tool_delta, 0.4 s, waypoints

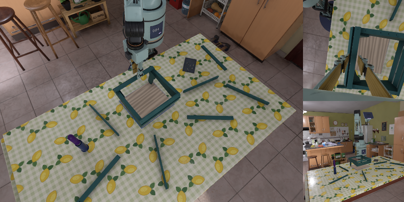R -89 838 685, -4 100 4, 62 5 -78, 38. Base. Camera 1050, 0 87 50, 100 0 0

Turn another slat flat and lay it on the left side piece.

R549544476497500493500
